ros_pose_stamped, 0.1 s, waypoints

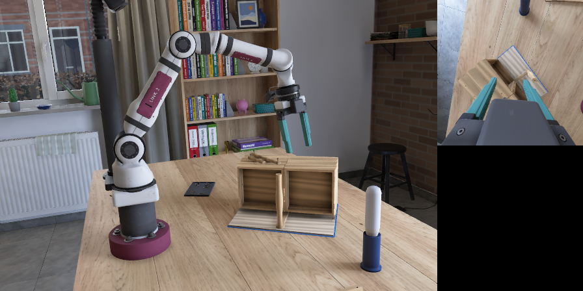R 472 -45 247, 15 -9 -98, -97 -22 -13, 60. Camera -18 -1036 523, 24 94 -23, 96 -26 -6
pose: {position: {x: 0.4725, y: -0.0447, z: 0.2474}, orientation: {x: -0.775, y: 0.626, z: -0.090, w: 0.012}}
gripper: {position: 0.0597}

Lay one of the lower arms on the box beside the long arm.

pose: {position: {x: 0.4729, y: -0.0770, z: 0.2452}, orientation: {x: -0.762, y: 0.639, z: -0.099, w: 0.003}}
